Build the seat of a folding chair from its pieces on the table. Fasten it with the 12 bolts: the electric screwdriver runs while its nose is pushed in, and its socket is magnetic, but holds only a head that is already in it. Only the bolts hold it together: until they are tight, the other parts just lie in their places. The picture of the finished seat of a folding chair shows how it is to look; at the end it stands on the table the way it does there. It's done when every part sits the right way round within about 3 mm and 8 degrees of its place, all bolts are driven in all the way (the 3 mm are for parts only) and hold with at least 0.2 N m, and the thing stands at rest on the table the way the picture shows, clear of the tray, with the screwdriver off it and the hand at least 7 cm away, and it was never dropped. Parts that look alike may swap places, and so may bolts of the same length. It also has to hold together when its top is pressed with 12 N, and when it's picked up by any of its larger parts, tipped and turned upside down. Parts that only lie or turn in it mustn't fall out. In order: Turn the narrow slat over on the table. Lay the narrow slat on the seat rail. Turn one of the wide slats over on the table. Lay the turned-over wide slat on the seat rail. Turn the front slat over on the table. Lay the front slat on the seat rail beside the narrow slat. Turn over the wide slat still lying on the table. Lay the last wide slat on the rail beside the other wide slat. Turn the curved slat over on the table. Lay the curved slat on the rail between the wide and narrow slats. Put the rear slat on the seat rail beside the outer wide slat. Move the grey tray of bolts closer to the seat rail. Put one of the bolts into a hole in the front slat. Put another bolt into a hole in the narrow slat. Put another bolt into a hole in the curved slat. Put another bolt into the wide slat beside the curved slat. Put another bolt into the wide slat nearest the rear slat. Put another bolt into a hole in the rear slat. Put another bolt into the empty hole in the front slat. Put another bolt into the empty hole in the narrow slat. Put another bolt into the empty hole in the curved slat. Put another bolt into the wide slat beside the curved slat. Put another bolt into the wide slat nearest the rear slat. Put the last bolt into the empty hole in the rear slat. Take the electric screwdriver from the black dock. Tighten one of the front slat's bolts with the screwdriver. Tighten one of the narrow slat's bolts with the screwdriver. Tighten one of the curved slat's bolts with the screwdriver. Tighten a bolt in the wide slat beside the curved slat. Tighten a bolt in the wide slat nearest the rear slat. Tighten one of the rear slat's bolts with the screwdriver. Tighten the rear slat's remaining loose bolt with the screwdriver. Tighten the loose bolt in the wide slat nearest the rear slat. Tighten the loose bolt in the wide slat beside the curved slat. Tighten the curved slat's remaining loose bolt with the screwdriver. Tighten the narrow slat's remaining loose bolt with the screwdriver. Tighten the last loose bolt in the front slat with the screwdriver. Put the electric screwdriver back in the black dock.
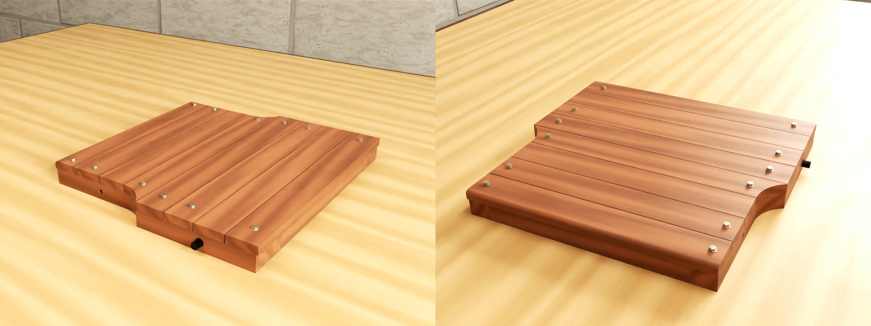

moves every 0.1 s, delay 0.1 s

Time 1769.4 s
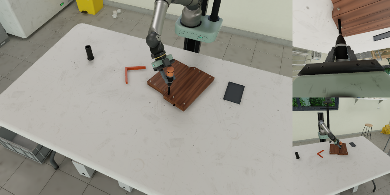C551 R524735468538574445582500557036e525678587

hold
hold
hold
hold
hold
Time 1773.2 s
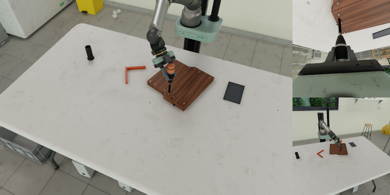C551 R526729467538575446582500557036e527676587

R514496487
R513499489
R508503494
R503503498
R501501500
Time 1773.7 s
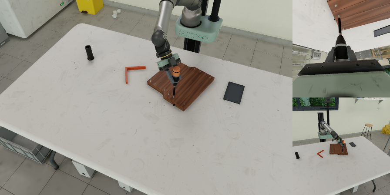C551 R531729462538575446582500557036e531679582

hold
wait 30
R499501500
R497503500
R497504501
R499503501
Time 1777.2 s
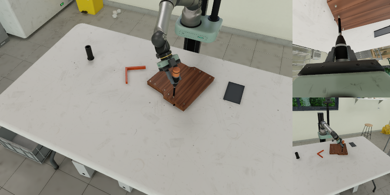C551 R531730462538575446582500557036e530679582

R501502501
R501502500
R500501500
R500501499
R500502499
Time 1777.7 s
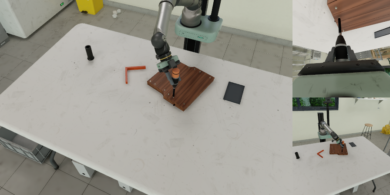C551 R531732462538575445582500557036e530680582

R500502500
R500502501
R499502501
hold
R500502501
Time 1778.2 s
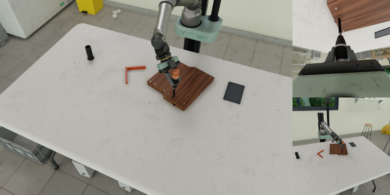C551 R531733462538574445582500557036e530680582

hold
hold
R499502500
hold
hold
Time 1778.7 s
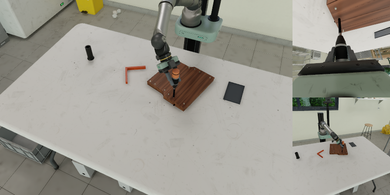C551 R531733462538574445582500557036e529680582

hold
R500504500
R500506500
R500506500
R500506500
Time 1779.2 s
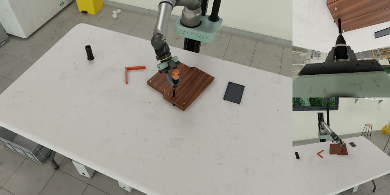C551 R531733462538574445582500557036e529680582

R500506499
R500507499
hold
R501507499
hold
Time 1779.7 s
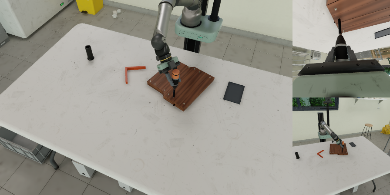C551 R531734462538574445582500557036e529680582

R501507499
hold
hold
hold
hold
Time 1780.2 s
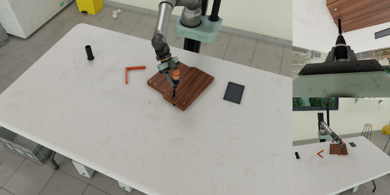C551 R531734462538574445582500557036e529680582

hold
hold
hold
hold
hold
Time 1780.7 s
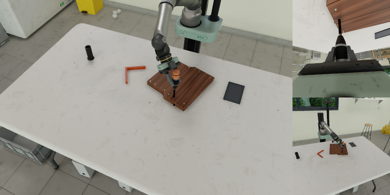C551 R531734462538574445582500557036e529680582

hold
R501506499
R501507499
hold
hold
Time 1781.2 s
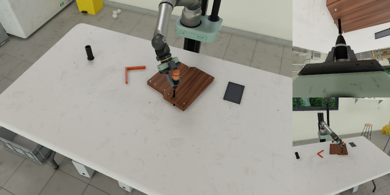C551 R531734462538575445582500557036e529680582

hold
hold
R500507499
hold
hold
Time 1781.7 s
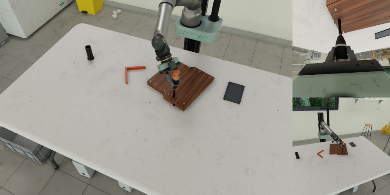C551 R531735462538575445582500557036e529680582

hold
R501507499
hold
hold
hold
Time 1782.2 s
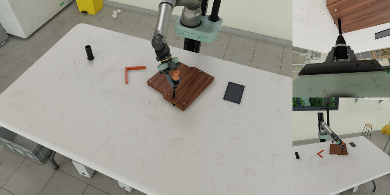C551 R531735462538575445582500557036e529680582

hold
hold
hold
R500507499
hold
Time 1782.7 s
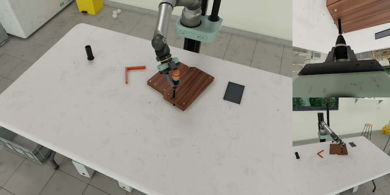C551 R531735462538575445582500557036e529681582

hold
hold
hold
hold
R501507499
